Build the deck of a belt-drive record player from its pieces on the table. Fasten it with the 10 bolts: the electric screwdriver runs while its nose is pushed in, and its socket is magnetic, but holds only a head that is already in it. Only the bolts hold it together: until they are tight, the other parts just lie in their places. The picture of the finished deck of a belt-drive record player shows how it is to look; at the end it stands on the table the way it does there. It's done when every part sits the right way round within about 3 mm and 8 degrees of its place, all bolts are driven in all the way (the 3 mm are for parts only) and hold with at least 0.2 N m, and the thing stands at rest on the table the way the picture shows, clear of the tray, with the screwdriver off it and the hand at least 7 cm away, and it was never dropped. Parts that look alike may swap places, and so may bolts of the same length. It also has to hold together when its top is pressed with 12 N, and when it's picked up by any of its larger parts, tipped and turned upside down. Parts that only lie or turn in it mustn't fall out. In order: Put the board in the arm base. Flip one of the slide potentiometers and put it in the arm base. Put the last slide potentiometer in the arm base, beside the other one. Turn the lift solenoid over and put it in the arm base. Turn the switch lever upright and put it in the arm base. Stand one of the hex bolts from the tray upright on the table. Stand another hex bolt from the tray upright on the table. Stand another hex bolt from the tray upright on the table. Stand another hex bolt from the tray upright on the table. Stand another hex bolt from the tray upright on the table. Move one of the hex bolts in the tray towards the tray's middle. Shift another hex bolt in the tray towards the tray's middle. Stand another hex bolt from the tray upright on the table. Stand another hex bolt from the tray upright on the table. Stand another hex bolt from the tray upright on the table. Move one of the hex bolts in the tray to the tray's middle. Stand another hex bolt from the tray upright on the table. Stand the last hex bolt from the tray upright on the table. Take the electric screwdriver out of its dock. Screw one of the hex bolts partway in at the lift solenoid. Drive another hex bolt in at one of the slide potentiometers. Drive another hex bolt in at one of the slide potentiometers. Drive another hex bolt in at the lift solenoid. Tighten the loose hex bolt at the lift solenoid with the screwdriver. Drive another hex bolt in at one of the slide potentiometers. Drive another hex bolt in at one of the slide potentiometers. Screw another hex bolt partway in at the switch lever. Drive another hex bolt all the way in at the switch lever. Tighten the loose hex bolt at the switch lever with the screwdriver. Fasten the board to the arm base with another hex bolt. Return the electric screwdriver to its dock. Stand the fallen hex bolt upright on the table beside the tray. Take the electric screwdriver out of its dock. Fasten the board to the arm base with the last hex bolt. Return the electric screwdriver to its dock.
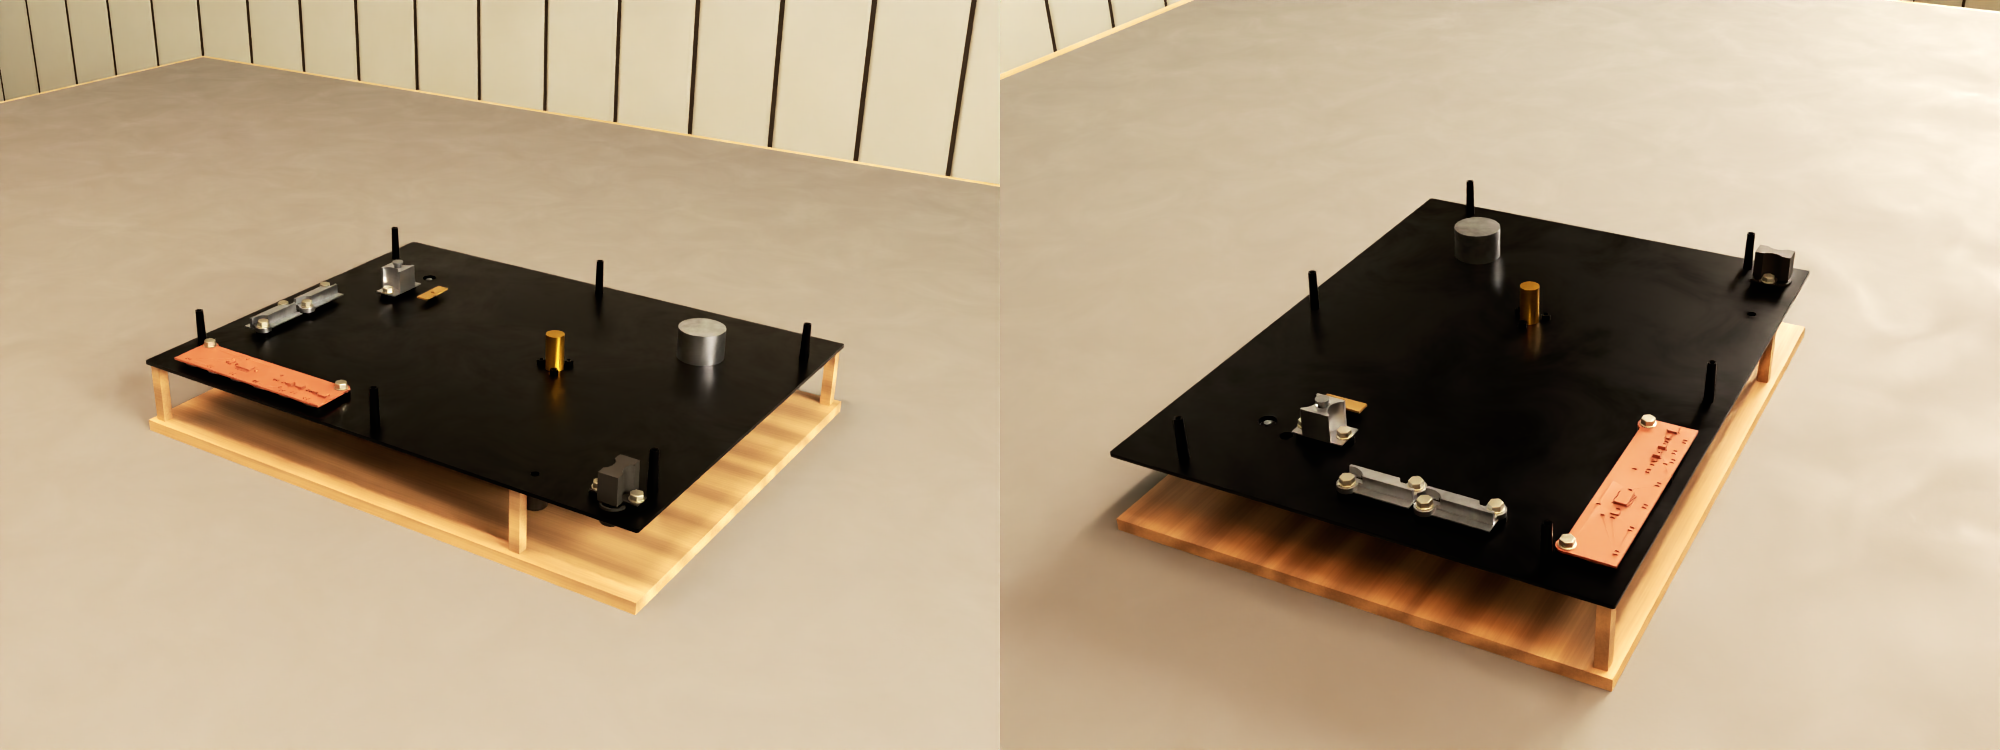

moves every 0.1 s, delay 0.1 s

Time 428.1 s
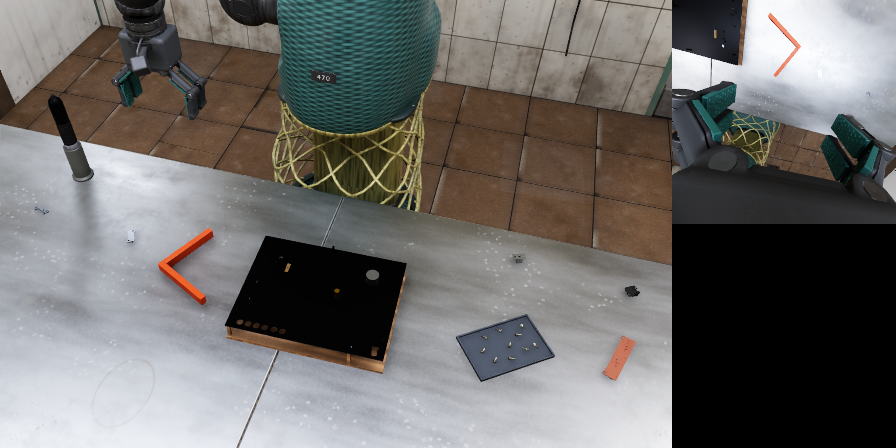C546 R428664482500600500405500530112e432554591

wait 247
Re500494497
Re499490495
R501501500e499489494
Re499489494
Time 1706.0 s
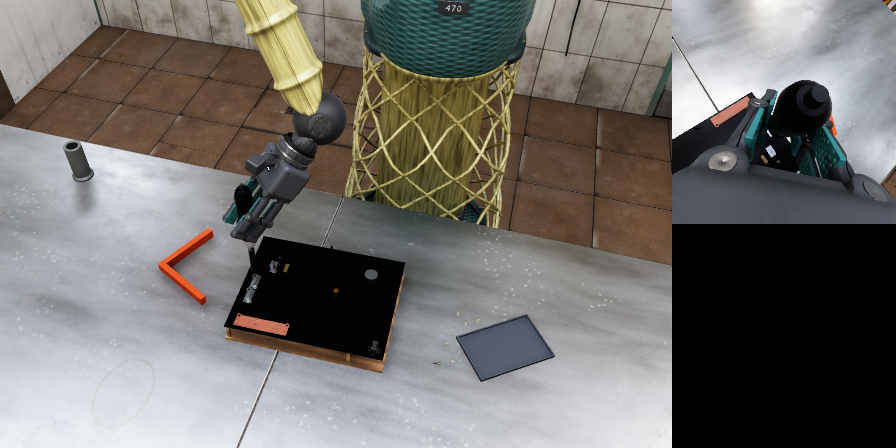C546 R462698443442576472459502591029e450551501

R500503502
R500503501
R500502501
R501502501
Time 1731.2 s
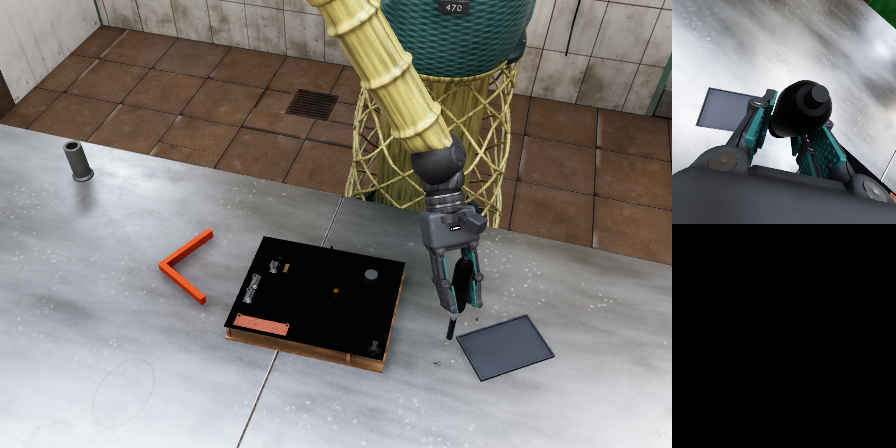C546 R553708410517576437403502476029e481565477

R499506502
R499505501
R500504500
R500502500
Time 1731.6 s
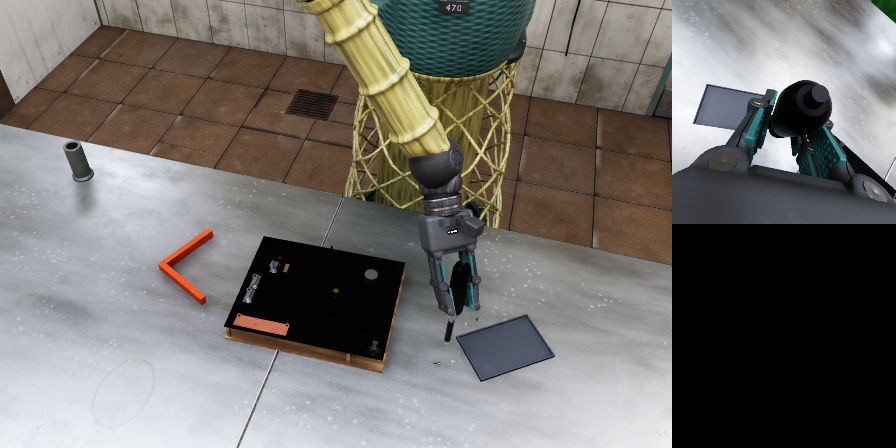C546 R553710411517576437403502476029e480568476

R500501501e499503499
R500501501
hold
hold
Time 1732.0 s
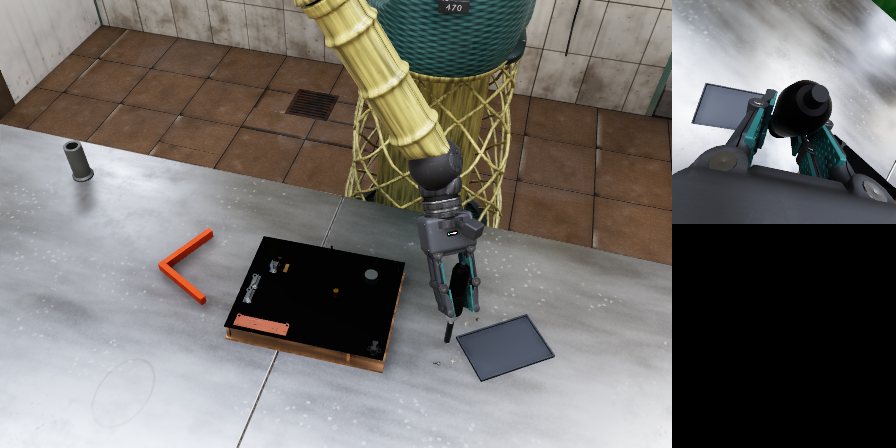C546 R553711411517576437403502476029e480569476

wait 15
R500501500
hold
R500501500
hold
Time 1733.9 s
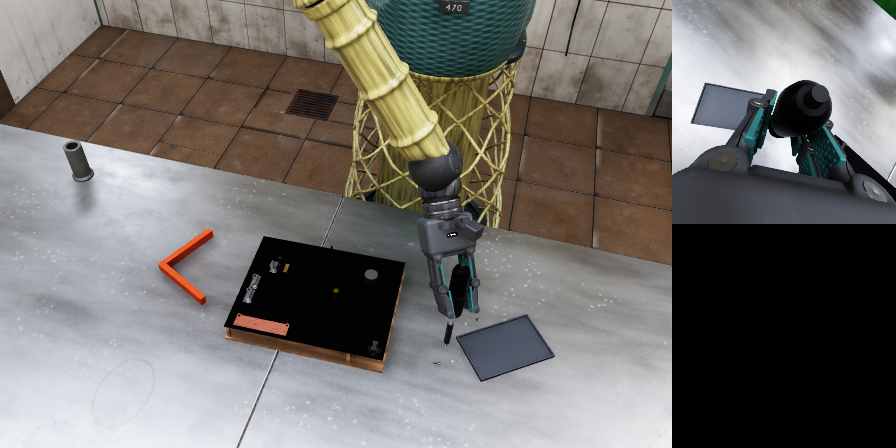C546 R553712410517576437403502476029e480569475

hold
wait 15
R500500501
R500500501500503501500
R500500501501506501500
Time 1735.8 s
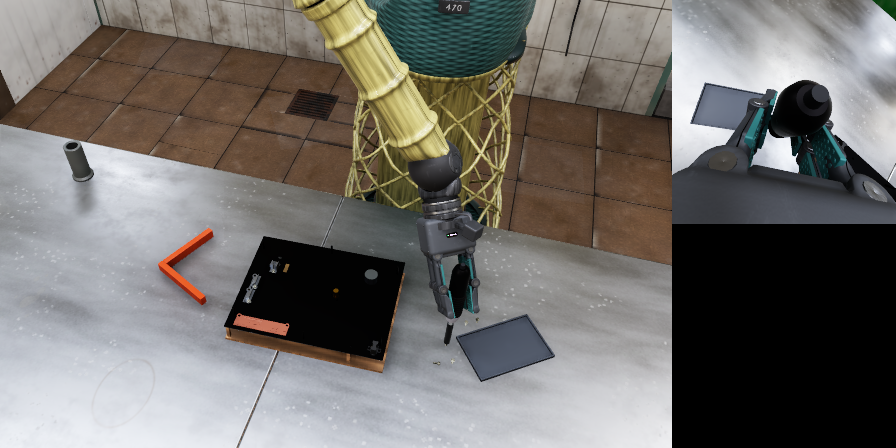C546 R553712410517576437403502476029e479570475

R500500501501507500500
R500500500500508500500e507502498
R500500500500509500500
R500500500500509500500
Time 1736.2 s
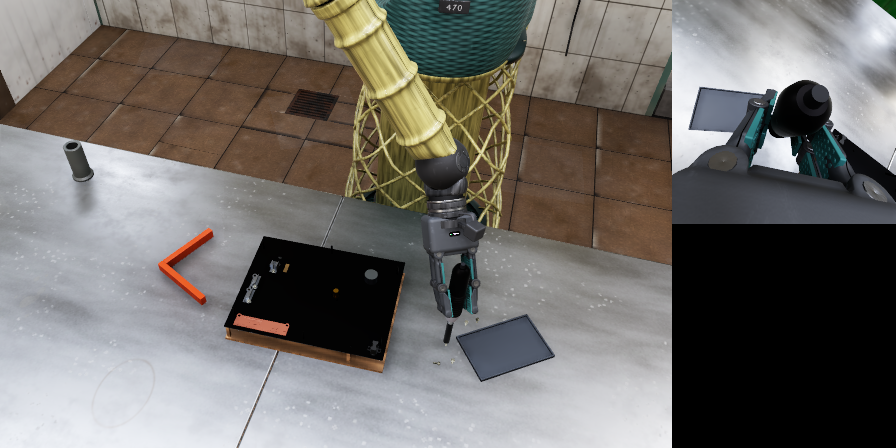C546 R552712411510576436401501486029e483569475

R500500500500509500500
R500500500500509500500
R500500500500509500500
R501500500500509500500
